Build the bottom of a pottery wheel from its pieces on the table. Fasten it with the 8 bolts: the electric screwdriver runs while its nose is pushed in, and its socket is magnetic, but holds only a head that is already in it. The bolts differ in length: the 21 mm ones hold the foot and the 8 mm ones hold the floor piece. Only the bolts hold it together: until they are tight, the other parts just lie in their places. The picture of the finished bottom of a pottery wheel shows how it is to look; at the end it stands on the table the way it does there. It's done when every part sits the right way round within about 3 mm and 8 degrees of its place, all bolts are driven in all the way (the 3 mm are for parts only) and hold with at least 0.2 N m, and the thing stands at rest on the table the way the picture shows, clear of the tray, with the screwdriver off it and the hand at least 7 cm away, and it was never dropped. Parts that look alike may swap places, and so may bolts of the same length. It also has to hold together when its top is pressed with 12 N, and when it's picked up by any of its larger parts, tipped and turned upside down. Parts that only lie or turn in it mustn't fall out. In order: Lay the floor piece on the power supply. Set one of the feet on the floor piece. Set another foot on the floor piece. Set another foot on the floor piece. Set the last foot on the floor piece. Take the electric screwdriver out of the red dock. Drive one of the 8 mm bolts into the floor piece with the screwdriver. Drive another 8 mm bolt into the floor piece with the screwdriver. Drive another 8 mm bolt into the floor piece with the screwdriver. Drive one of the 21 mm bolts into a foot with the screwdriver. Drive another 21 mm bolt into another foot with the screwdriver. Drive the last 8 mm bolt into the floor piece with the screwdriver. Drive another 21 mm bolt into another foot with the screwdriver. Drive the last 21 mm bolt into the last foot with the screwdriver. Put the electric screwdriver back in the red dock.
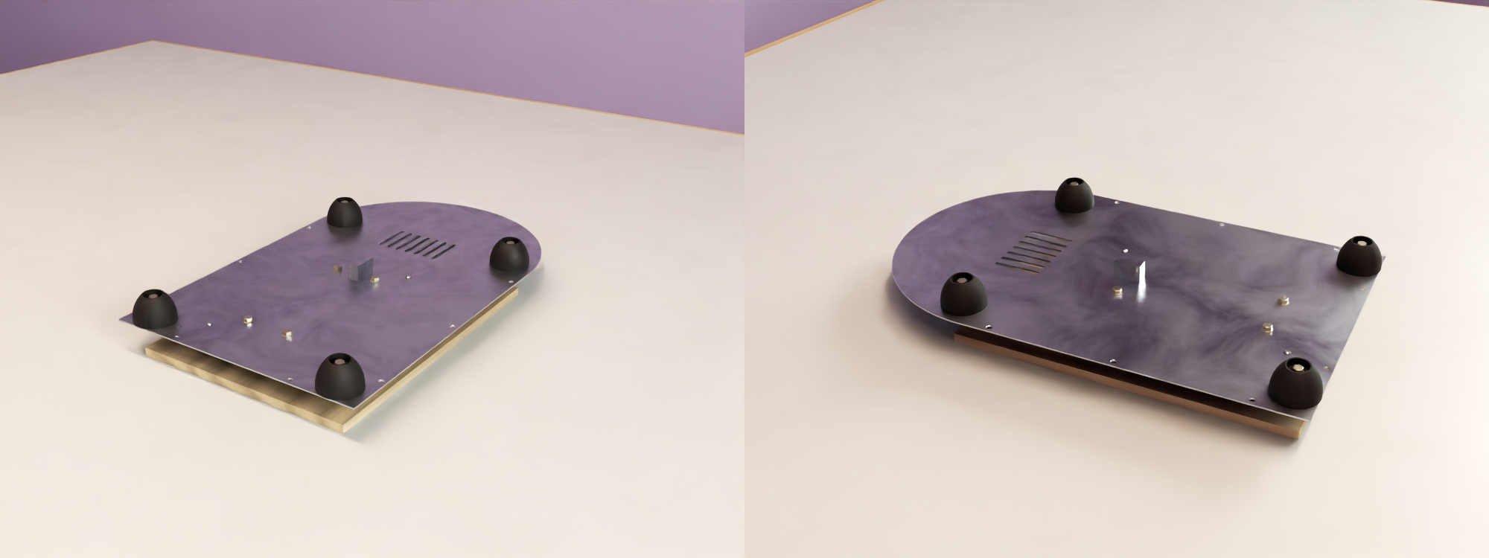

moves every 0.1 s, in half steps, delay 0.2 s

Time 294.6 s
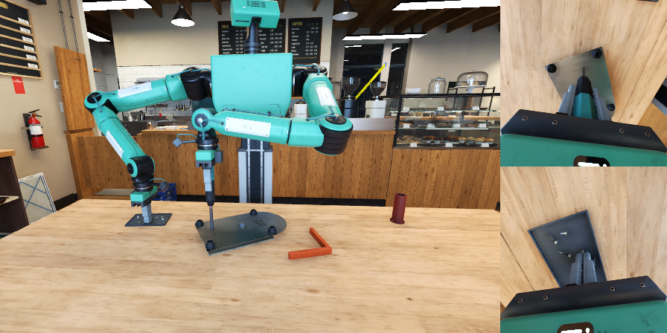C514 R402606463500600500489500401001e346497513 L468564436501600500508500600028e560519426

L504506503
hold
hold
hold
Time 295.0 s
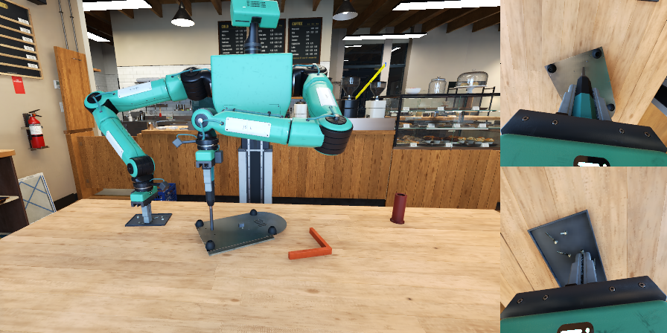C514 R402606463500600500489500401001e346497513 L468564436501600500508500600028e560519426

hold
hold
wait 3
R502492502 L504504503
R502484502 L504500503
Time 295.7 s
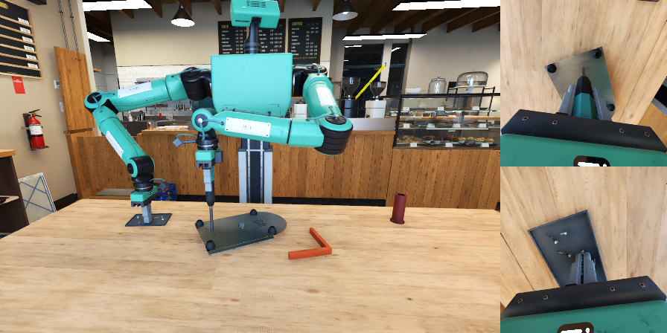C514 R402606463500600500489500401001e346497513 L468564436501600500508500600028e560519426

R504472499 L504492503
R509460494500498500500 L504482503
R535460477501494494500 L506472501
R564466458502490488500 L508456502
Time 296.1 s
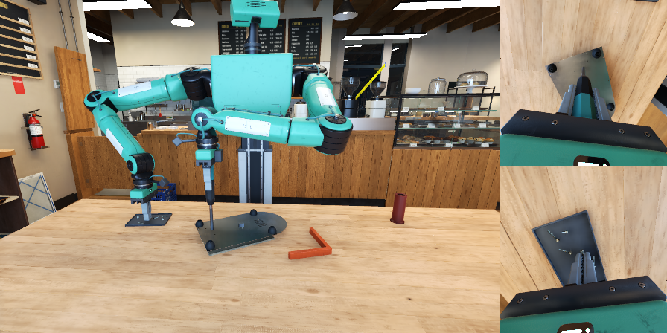C514 R403602462500600500489500401001e345496514 L468563436501600500508500600028e560519426

R583478443505486485500e520528433 L513456498499506504500
R589488436506484483500 L521462496496514509500
R591492435504484480500 L532476492492526517500
R590494437502486480500 L543490490487538524500
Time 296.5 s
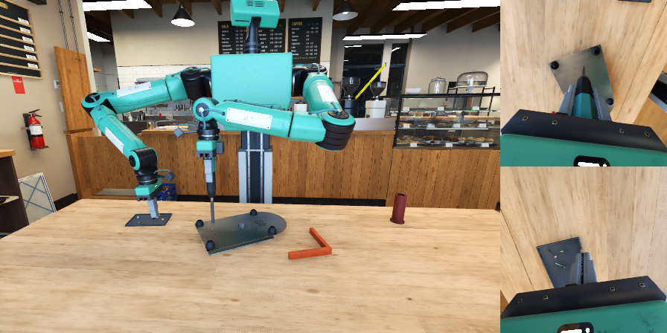C514 R418596451510599504499504400001e349500503 L470555435498600499513501599028e563515424

R590492437502486480500e536534424 L549500488484544527500
R590492437502486480500 L553506488482546527500
R591492435502486482500 L554508486481546525500
R590492437502486482500 L554508486477544524500
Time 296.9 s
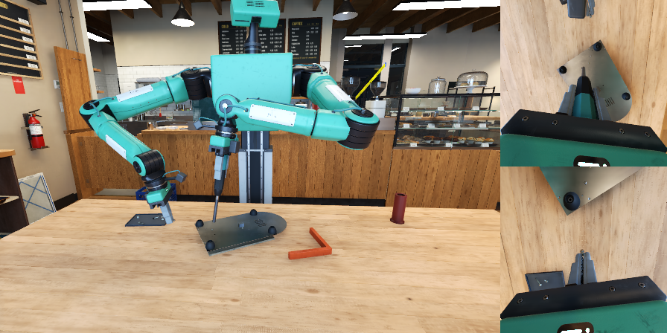C514 R436595438523597508510506401001e356508488 L480555432479597492540516590028e582516425

R590494439502486480500 L553510488474544525500
R588492438500486480500 L553508488472542525500
R589490436500486480500 L553508488471540523500
R589490434498488479500 L553506488467540522500
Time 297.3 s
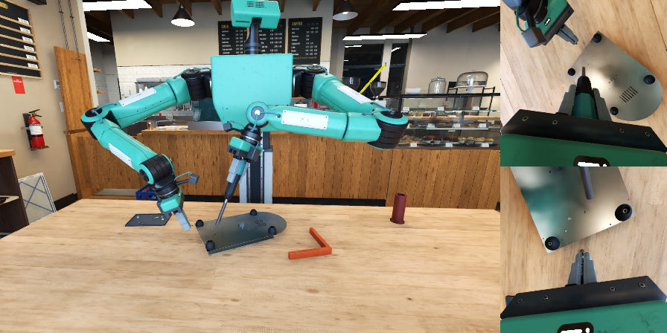C514 R455594424535593513521505402001e367515474 L490557429458590485561540569028e605516432

R589488436498488479500e567522440 L553506488467538520500
R587484442498488481500 L549504490468532518500
R569478463498492487500 L540504492472526515500
R546478487499496494500 L534504495477520512500
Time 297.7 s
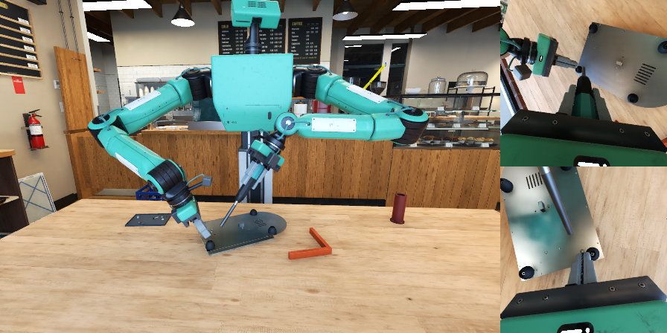C514 R470592412546588516530502405001e377519465 L499558427443580480568559543027e621514441

R522482500 L523500497484514509500
R513488505 L512498500491508506500
L506498501495504503500
L502498500
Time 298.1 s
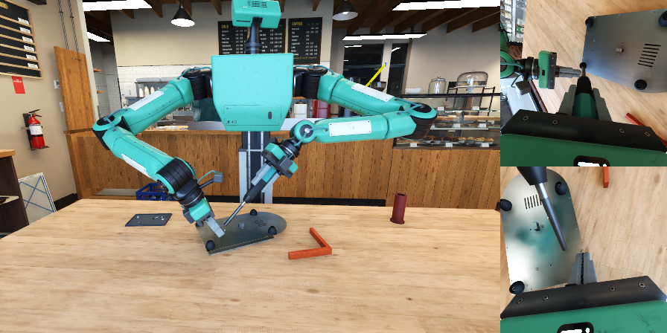C514 R480588409549586517532500405001e384520459 L506559425434571477567570524028e634511450

hold
hold
hold
hold
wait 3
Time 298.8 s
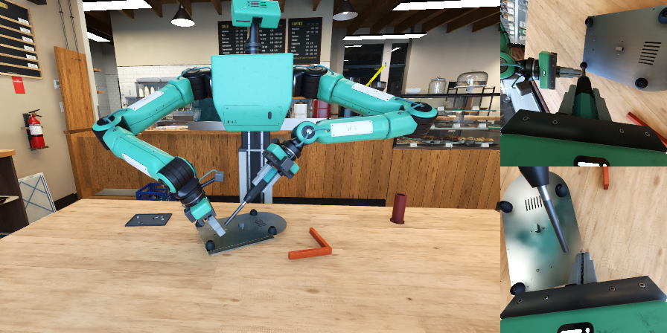C514 R480588409549586517532500405001e384520459 L506559425433571477567570523028e634511451

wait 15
R499498504
R500500510
R496502520
R492504527
R490502529
R493502525
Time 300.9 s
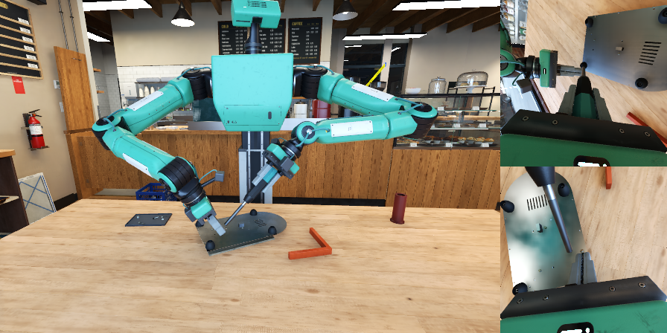C514 R479589411549586517532500405001e383520460 L506559425433571477567570523028e634511451

R496500518
R498500510
hold
R500498502
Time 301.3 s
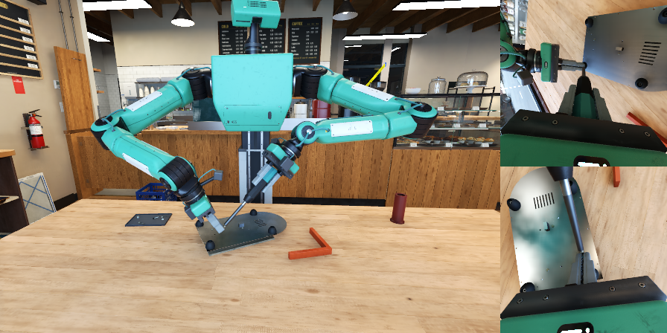C514 R478589416549586517532500405001e381520462 L506559425433571477567570523028e634511451

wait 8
R500496502
R502494502
R504492503
R504494503
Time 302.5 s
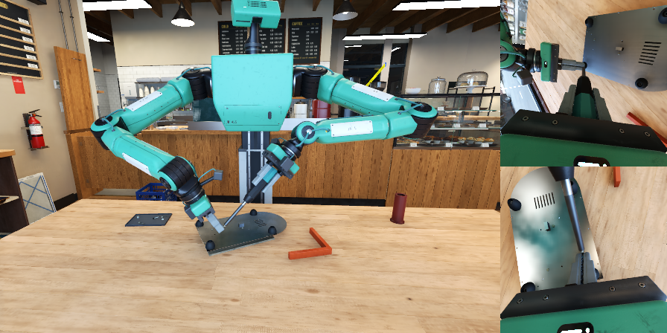C514 R478589416549586517532500405001e380520463 L506559425433571477567570523028e634511450

R504494503
R505492505
R505492505
R500498502 L500498502
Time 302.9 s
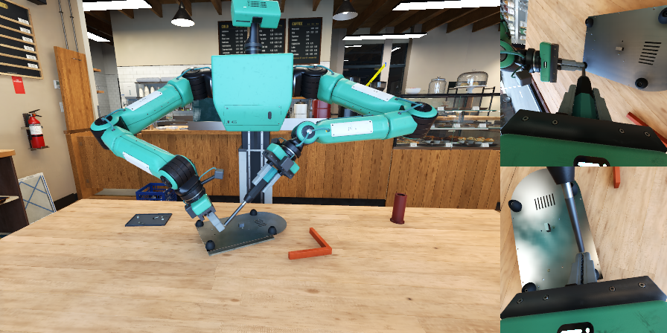C514 R479588416549586517532500405001e380520462 L506559425433571477567571523028e634511451

hold
hold
hold
hold
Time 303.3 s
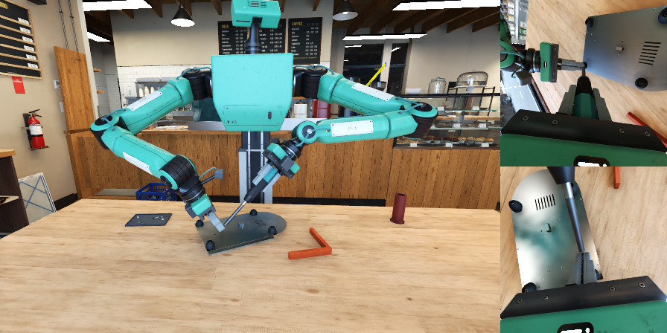C514 R479588416549586517532500405001e380520462 L506559425433571477567571523028e635511451

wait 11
L498500502511486504500
L498500502533466511500
L500498502546452515500
L500498502550446516500
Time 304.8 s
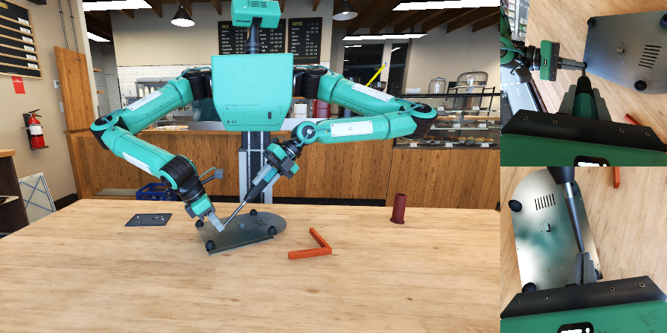C514 R479589416549586517532500405001e380520462 L506559425433571477561570537028e634513452

L500498502550446516500
L500498502550446516500
L498500502550446516500
L498500502550448516500
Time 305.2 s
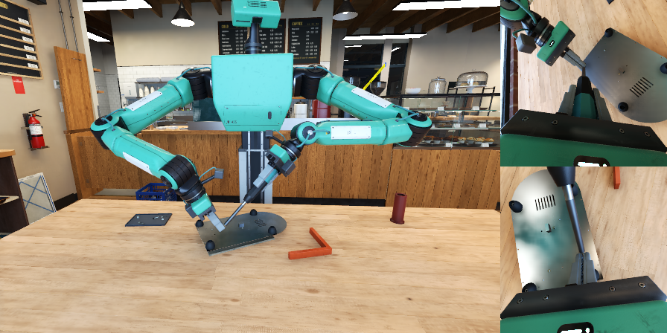C514 R479588416549586517532500405001e380520462 L506559425434571477535557575028e634518455

L498500502552448517500
L500500502550446516500
L499500504531466510500
L500500502504496501500
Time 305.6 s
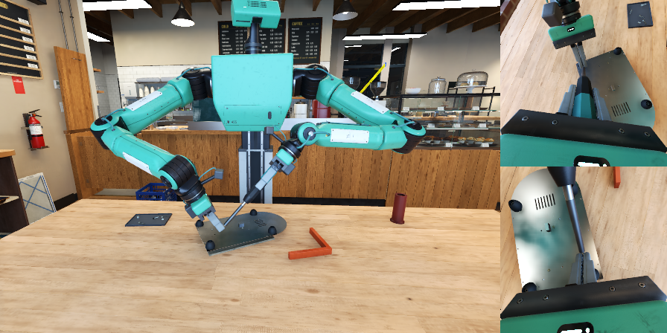C514 R479589416549586517532500405001e380520462 L506560425434572478496526596028e633525458

L498498502491512496500
hold
hold
hold
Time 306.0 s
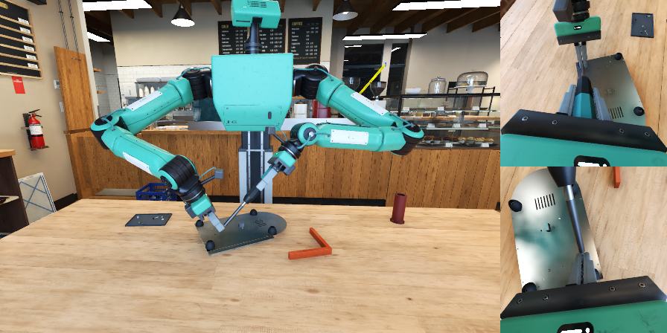C514 R479589416549586517532500405001e380520462 L506560425434572478491522597028e632526460

hold
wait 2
Le494516509
hold
hold
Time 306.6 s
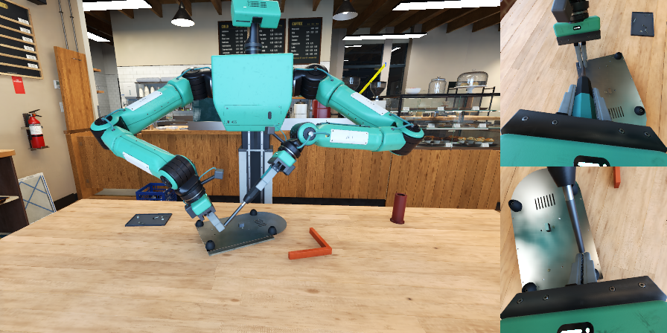C514 R479589416549586517532500405002e380520462 L506560425434572478491522597028e632527460

hold
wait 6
R502498502500500500514
R502498502500500500512
hold
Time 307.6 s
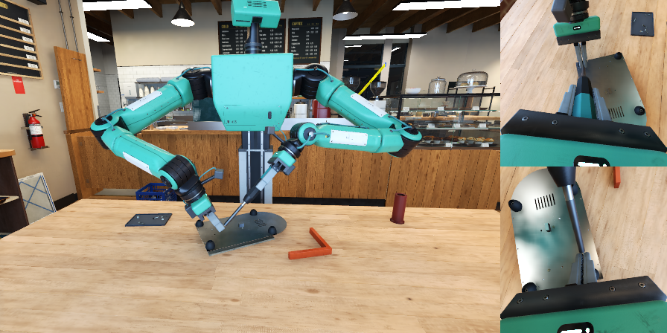C514 R479589416549586517532500405001e380520462 L506560425434572478491522597028e632528461

hold
hold
hold
hold
hold
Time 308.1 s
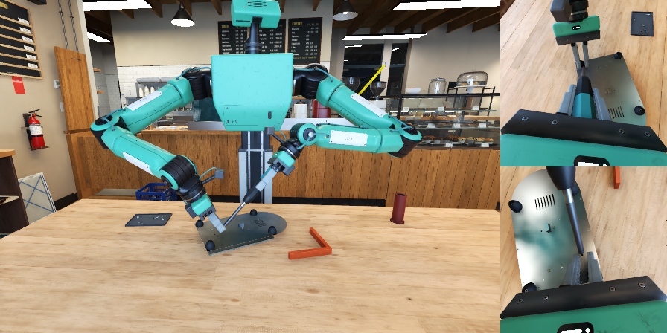C514 R479588416549586517532500405013e381520462 L506560425434572478491522597028e631528461

hold
hold
hold
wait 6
R500500502
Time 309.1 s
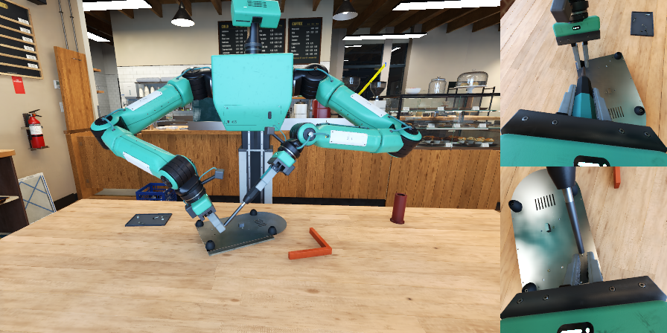C514 R479589416549586517532500405013e381520462 L506560425434572478491522597028e632528461

R496502501 L502496502
R491504502498498500506 L505494503
R483508505492490498500 L509490506
R473510513486478499500 L511484506
R460506527474458499497 L510480510
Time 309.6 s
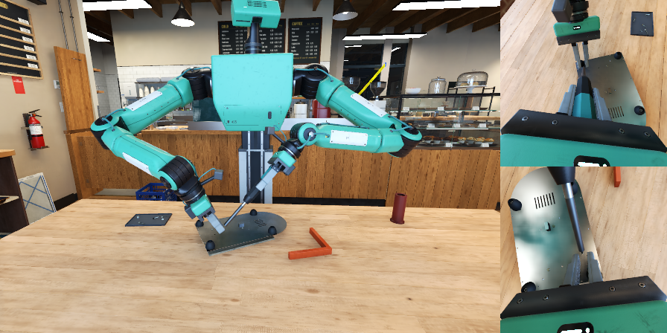C514 R478589416549586517533500406013e380520463 L506560425434572478491522597028e632528461

R452502537465440499500 L505478513499500496500
R446500542461430500500 L490480527504502478500
R445498542461430500500 L472482537510504463500
R442500543463428501500 L459484543514504454500
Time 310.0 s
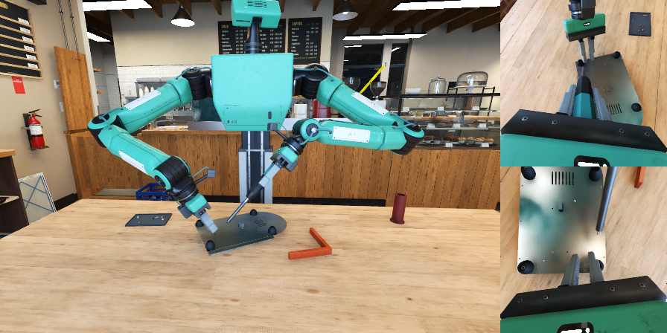C514 R470591420545588515558484420016e375518467 L508557427435573478492522597028e634526461

R442500545467428501500 L455486542514504452500
R446498546467426501500 L457486542514506452500
R447496548469426502500 L458486545514506454500
R447496548469426502500e465468534 L461490543514506454500e366466426
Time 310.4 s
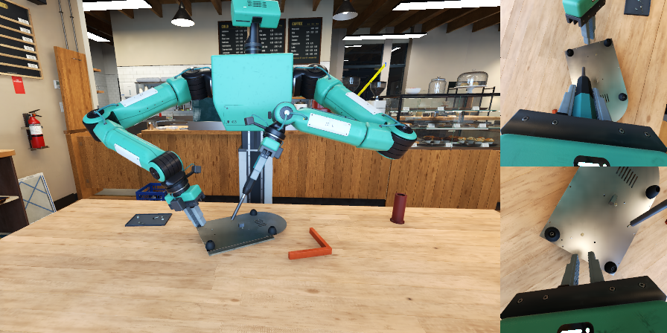C514 R457591430536592512591468472016e364512477 L500554435463592487501514599028e607526439

R445496548471426502500 L466496538513506456500e379444432
R444498546473424503500 L474506529509504465500e409440447
R448500544476424505500 L481516523506502479500e443454468
R450498545476424505500 L491520514
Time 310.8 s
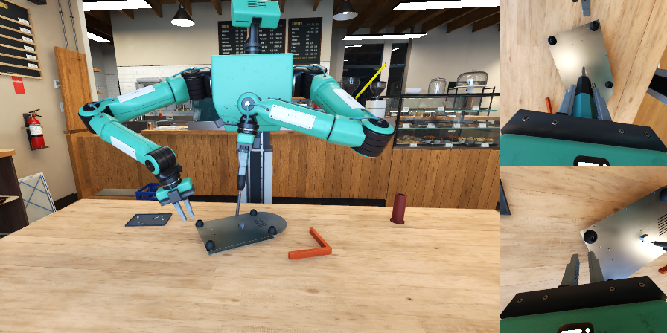C514 R446591440529595509591470529016e357506485 L492553443494600498508503600028e583516425

R452496547478424506500 L498520508
R450500547480422506500 L501518506500500500500
R450502545482422507500 L501512504
R450500545482422507500 L500508502
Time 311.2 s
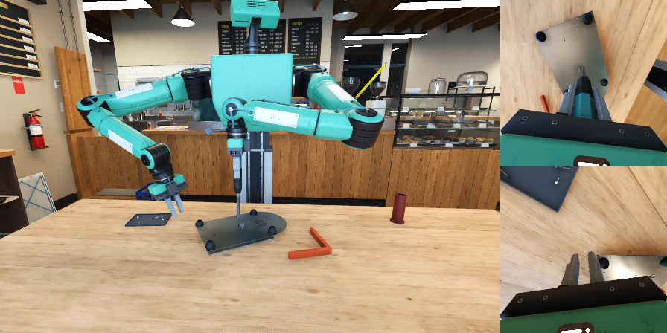C514 R435591449521598507562482576016e351500494 L490558445500600500508500600028e580515424

R450498545484422507500 L502506500
R448496545486422509500e482468539
R448496545488420510500
R448496545490420510500
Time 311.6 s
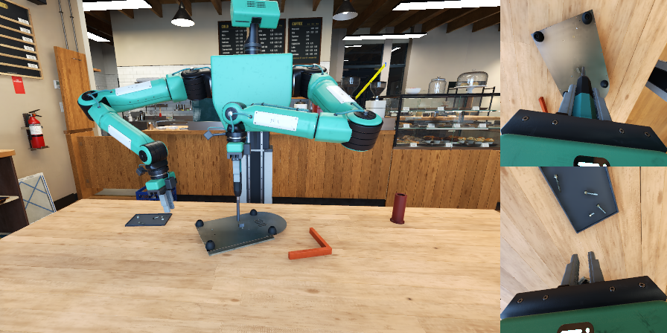C514 R424591458513599504512495599016e347494503 L490560445501600500508500600028e580516425

R446498544492422511500
R453498541492430509500
R460498535494442507500
R475498523497458505500
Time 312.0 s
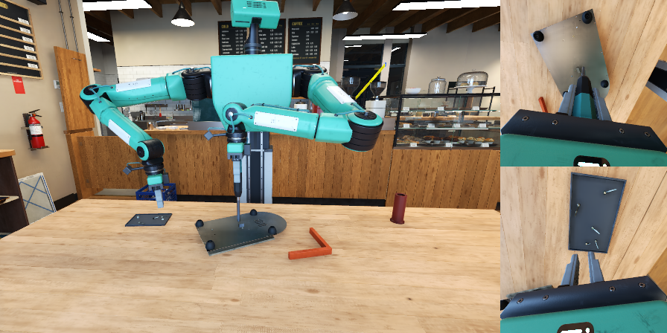C514 R414591465505600502463500593016e345490511 L490560445501600500508500600028e580516425

R485500513499474506500
hold
hold
R502496502500500500500
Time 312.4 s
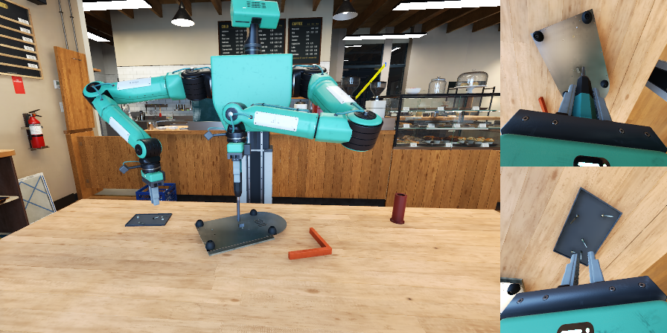C514 R408591471501600500435501576016e344487517 L490560445501600500508500600028e580516425

hold
hold
hold
hold
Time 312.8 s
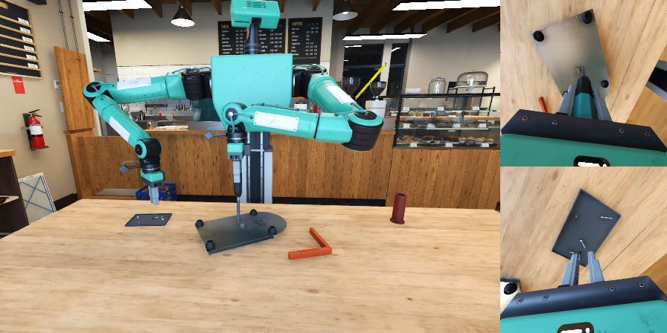C514 R407591471500600500434500575016e343487518 L490560445501600500508500600028e580516425

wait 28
L504496503
L505498505
L503500505
L504504503
L502504502
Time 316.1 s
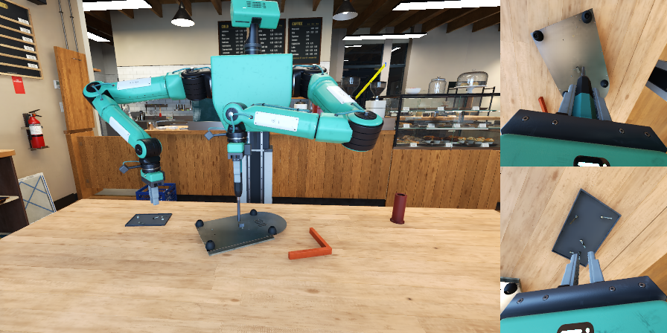C514 R407591471500600500434500575016e343487518 L490560446501600500508500600028e580516425

L502506502
L502504502
L502504502
L504504503
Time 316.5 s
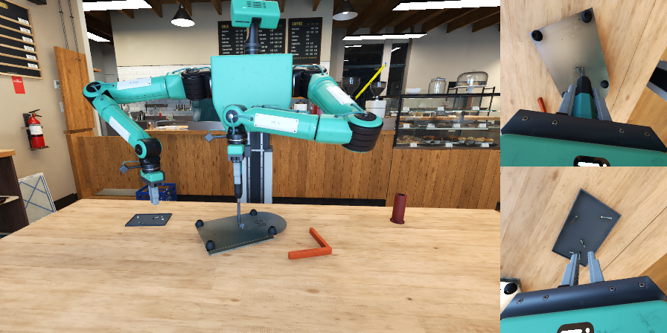C514 R407591471500600500434500575016e343487518 L490562446501600499508501600028e580517425

L504504503
L502496502
hold
hold
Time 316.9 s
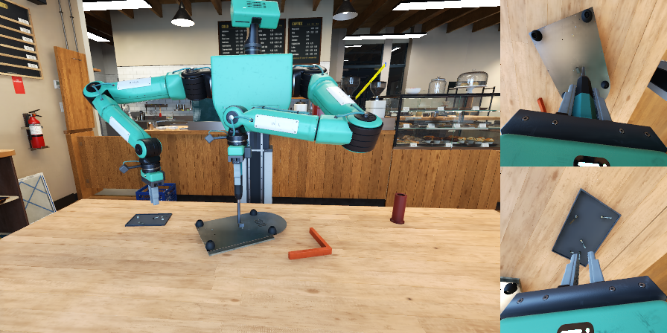C514 R407591471500600500434500575016e343487518 L490562446501600499508501600028e580517425

hold
hold
hold
hold
hold
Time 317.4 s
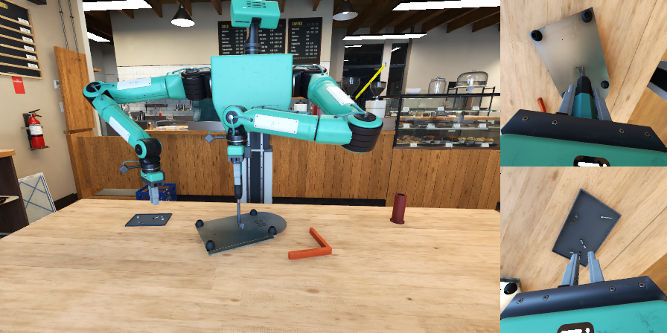C514 R407591471500600500434500575016e343487518 L490562446501600499508501600028e580517425

hold
hold
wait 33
L502500502502500500500
L502506502
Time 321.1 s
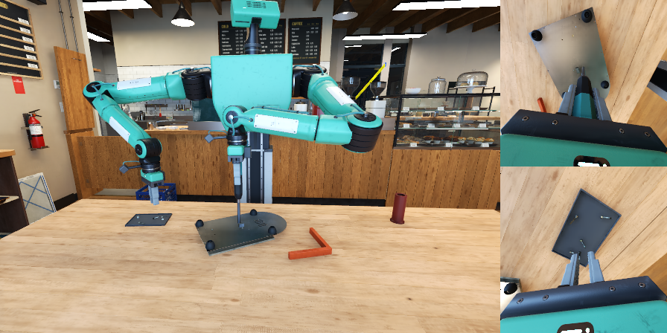C514 R407591471500600500434500575016e343487518 L490562446501600499508501600028e580517425

L504512503
L504514503
L504508503
hold
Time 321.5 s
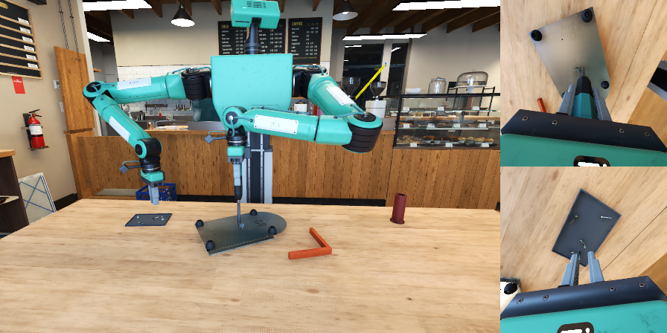C514 R407591471500600500434500575016e344487518 L490563446501600499508501600028e580518426

hold
hold
hold
hold
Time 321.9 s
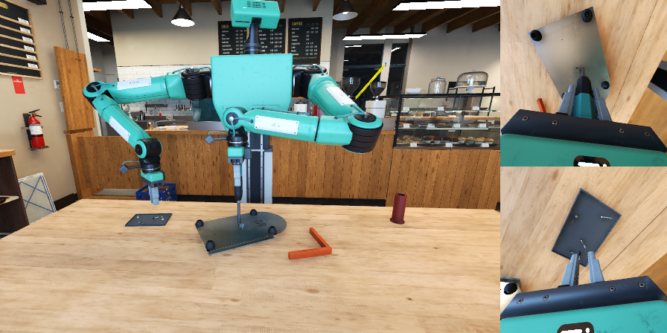C514 R407591471500600500434500575016e344487518 L490563445501600499508500600028e580518426

hold
Le499514506
hold
R502500500500498500493
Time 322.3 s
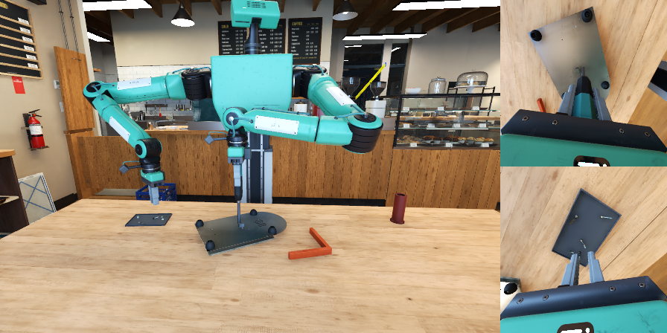C514 R407591471500600500434500575016e343487518 L490563445501600499508500600028e580519426

R502504502502494498500
R502512502505486497500
R502522502509474496500 L501506504
R502534502512462492500 L501508504
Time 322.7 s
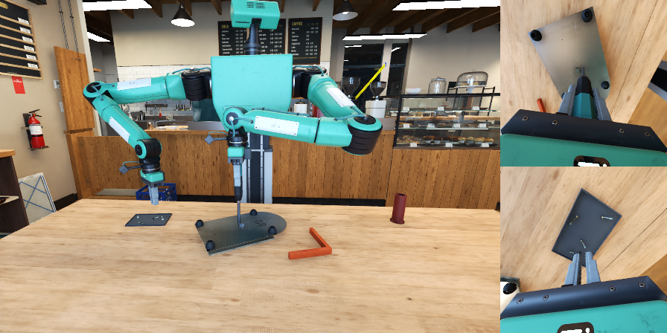C514 R407591471501600500433500574009e344487517 L490563445501600500508500600028e580519426

R502544502517448489500
R500546502517448487500
R502538502510464490500
R502526502505482495500
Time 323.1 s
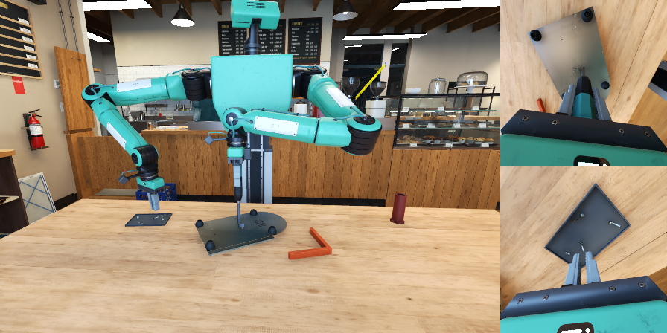C514 R407598471505599510416499554009e345490512 L490563445501600499508500600028e580519426

R502516502 L503506505
R502510500
R502506500
R502504500
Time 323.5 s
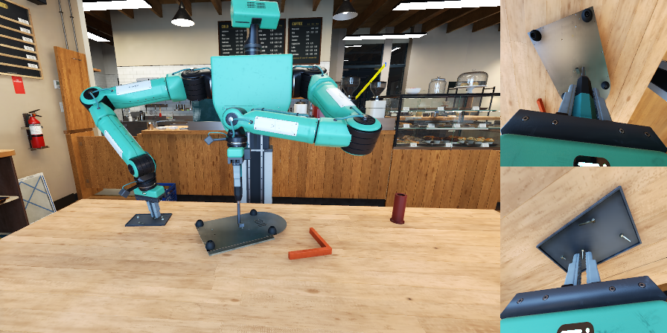C514 R407605471507598516408500539009e346494508 L490564445501600499508500600028e580519426

hold
R502502500498500500491
L501508504
hold
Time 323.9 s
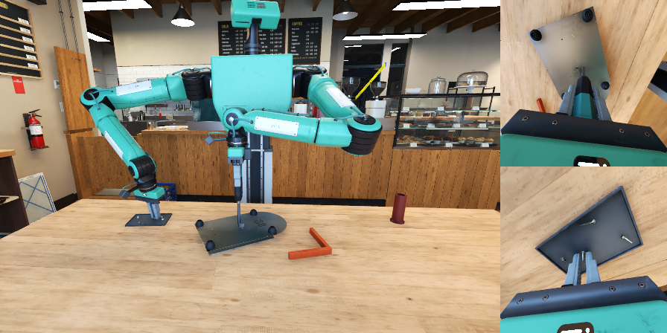C514 R407606471507598516408500539009e346494507 L490564446501600499507501600028e580520426

R502502500500500500500
hold
hold
hold
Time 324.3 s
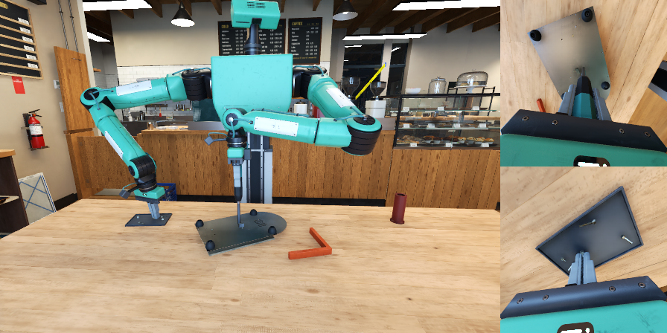C514 R407606471507598516408500539001e346494507 L490564446501600499508501600028e580520426

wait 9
R502496502 L503504505
R504490503 L503502505
R504474501 L503496505
R505460497e497480505 L503490505
R515458489502520502500 L503482505
R529466479504546503500 L501470504
